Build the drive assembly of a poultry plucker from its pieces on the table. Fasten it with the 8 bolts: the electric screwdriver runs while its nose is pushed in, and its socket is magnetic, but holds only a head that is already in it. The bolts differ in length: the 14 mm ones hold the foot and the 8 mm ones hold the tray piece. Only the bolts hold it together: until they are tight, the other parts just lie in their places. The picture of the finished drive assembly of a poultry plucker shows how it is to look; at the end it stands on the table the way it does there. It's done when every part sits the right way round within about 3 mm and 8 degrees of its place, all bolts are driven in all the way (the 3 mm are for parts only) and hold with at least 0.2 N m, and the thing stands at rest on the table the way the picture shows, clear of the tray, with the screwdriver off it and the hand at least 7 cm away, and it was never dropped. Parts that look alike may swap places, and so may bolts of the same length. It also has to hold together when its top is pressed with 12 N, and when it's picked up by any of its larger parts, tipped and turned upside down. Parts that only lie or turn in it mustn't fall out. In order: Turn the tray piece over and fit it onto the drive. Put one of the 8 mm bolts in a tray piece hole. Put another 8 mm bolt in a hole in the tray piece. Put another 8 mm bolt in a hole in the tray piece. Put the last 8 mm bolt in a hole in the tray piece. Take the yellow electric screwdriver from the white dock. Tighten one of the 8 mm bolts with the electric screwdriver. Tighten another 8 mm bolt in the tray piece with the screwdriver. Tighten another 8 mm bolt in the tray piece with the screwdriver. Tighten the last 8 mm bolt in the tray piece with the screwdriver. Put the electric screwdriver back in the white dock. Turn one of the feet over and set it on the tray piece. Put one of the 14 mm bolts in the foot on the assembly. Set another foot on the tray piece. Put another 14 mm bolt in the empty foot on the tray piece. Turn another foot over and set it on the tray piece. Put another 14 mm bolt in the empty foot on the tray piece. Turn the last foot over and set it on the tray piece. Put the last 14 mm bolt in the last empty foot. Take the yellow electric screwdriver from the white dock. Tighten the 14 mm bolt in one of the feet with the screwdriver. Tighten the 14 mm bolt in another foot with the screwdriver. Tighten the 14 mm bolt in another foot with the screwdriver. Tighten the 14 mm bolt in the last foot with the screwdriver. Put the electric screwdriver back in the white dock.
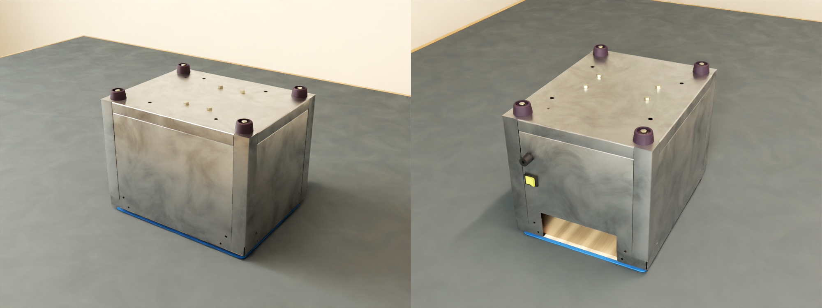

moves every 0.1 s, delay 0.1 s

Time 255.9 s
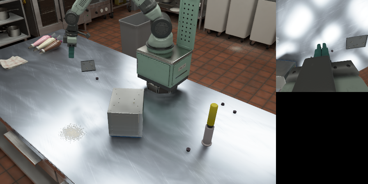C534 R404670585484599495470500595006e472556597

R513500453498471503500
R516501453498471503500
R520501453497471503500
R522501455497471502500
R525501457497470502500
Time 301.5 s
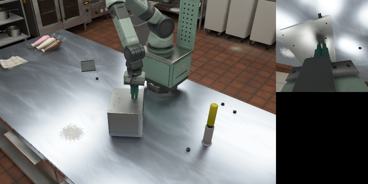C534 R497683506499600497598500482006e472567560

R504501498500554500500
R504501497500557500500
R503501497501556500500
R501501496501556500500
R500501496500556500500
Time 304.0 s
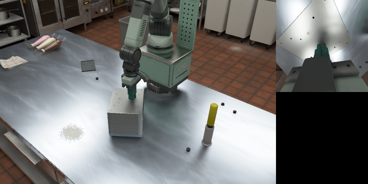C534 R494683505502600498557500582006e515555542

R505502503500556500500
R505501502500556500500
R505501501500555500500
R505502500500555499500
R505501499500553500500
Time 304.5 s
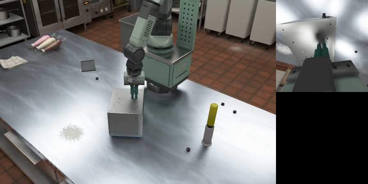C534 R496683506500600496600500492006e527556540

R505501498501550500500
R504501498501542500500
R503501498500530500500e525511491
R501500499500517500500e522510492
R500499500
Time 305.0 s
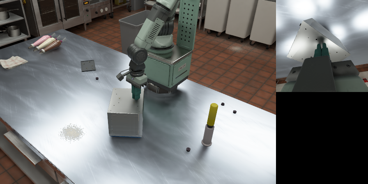C534 R498683505498600498566500425006e542561535

R500498500
R499497500500500500500e505500500
R499496500
hold
hold
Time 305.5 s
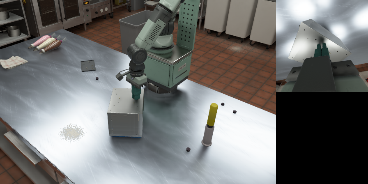C534 R498683505498600498566500425006e544562534

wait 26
R500496500500500501514
R500496500500500501505
hold
R500497500
R500497501
R500490501
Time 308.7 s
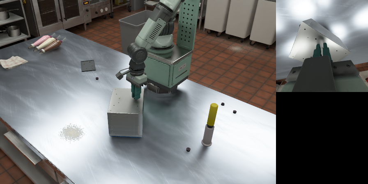C534 R498682505498600498566500425011e544561535

R497481503e509494509
R490472507501500499500
R479471514502499498500
R468484521503498496500e480495501
R460497527504498496500
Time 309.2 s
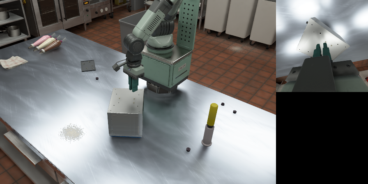C534 R493671508499600499566500425011e545557540

R456505530504498496500
R455508530504497496500
R456510529504497496500
R457511528504498496500
R457511530504498496500
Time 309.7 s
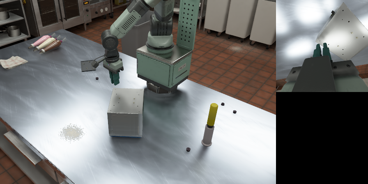C534 R470673524506600506570500428011e526561534

R458511531504498496500
R460512532504498496500
R462512534504497496500
R464513537504497496500
R467513539504498496500
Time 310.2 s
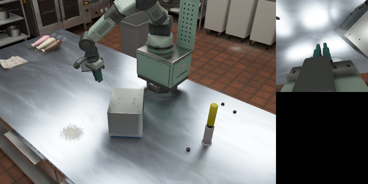C534 R448679540514598514573500431011e503570531

R469513541505498497500
R471512544505497497500
R476512545505497496500
R481512547504498496500
R485513548504498497500
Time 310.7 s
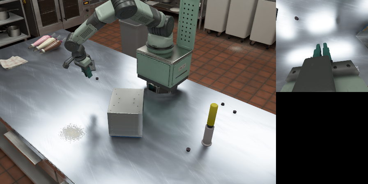C534 R432686563520595524576500435011e483581535

R487514551505497497500
R490514551505497496500
R492514552505498496503
R495514549504498497500
R498515549504497497500
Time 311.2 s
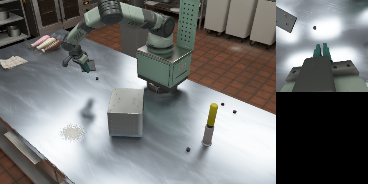C534 R425694592526591533579500438014e465592544

R500515550505497497496
R501514550505498497500
R501513551505498498500
R501513550504498497500
R500513551504498497500
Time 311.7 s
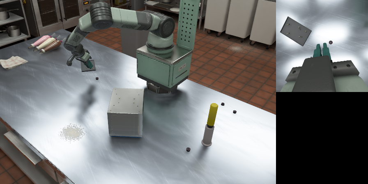C534 R424701617529586541581500442010e456599552

R499514549504497497500
R500514545504497498500
R500514536504498498500
R499513523
R499511513
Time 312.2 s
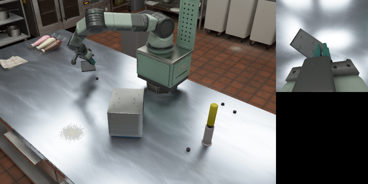C534 R424709642532581548584500445010e447612566

R499506504
R500502501
hold
hold
hold
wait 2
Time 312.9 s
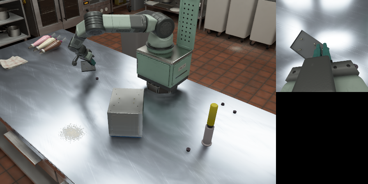C534 R424712644532581549584500445010e446613567

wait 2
R500502500
R499505501501501500500
R499506501
R500506500500501500500
R499506499500501500500
R499506500500501500500
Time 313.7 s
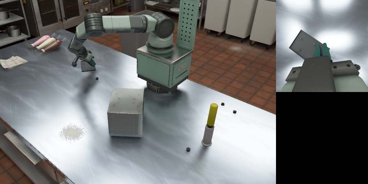C534 R424714644533581549583500444010e446616567

R499505500
R500505500
R500505500
R499505500
R499504500
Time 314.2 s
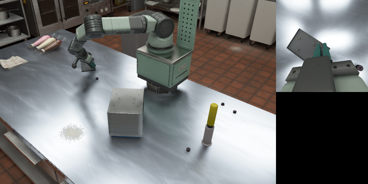C534 R423717644533581548582500443010e445618568

R499503500
R499503500
R500503500
hold
R500500500
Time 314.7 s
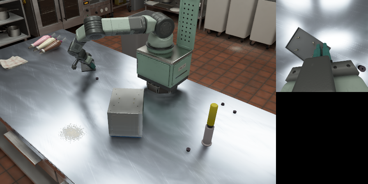C534 R423718644533581548582500443010e445619568

hold
hold
hold
hold
hold
R500500500500500500490
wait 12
R501493500
R502484500499500501500
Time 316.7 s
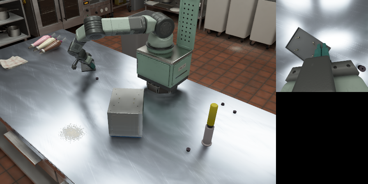C534 R423718644533581548582500443006e445619568

R500473501496500503500
R499464502491500506500
R500457502487500509500
R501453501484500511500
R501450498482499512500
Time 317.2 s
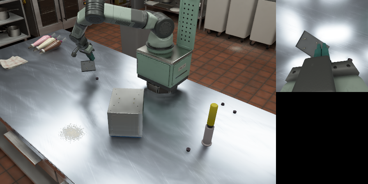C534 R423698645522592533583501444006e449592576

R501450496482497512500
R499454489482491510500
R497460482483483508500
R494470472486475506500
R492480462490469504500
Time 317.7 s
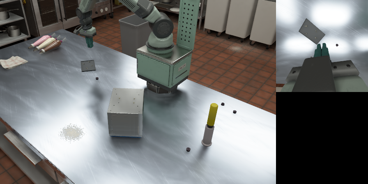C534 R422677639503600507592500460006e462566591

R491490457494467501500
R490496456496465500500
R491500457498465500500
R491502458499466500500
R492502456499466500500
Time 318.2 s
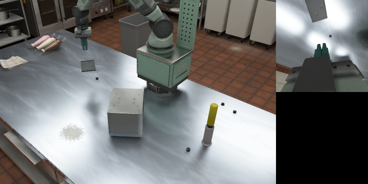C534 R417673614500600499596500528006e471558589

R493501456499467500500
R494499455500467500500
R494499458500467500500
R495499456500467500500
R496500453500466500500
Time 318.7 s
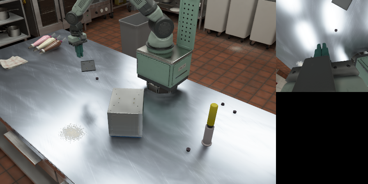C534 R415673593501600499566500575006e472557584

R500500453500466501500
R503500457500467502500
R505501457500466503500
R506502458500466503500
R510503458500465503500
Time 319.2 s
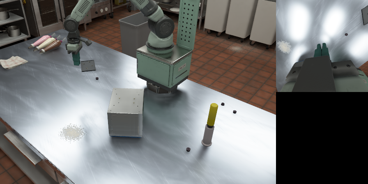C534 R416673568498600500509501600006e474557577

R514503459500465504500
R516503459499465504500
R516502460498466504500
R519502461497465505500
R522502464496465505500
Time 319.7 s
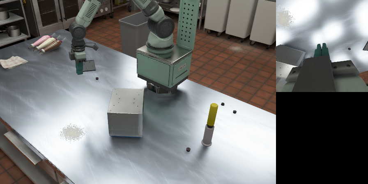C534 R424675546492600495446500584006e478556573

R525502465495465505500
R526501467494465504500
R529500466493465503500
R530499465492466503500
R531501466491466502500
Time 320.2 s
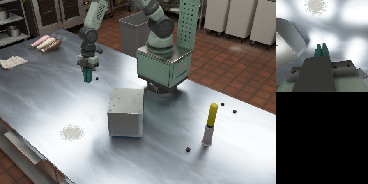C534 R438675528492597479406500534006e479554576

R534502469490465501500
R535502471490466499500
R537502471490465498500
R538502472490464497500
R537501473491465496500
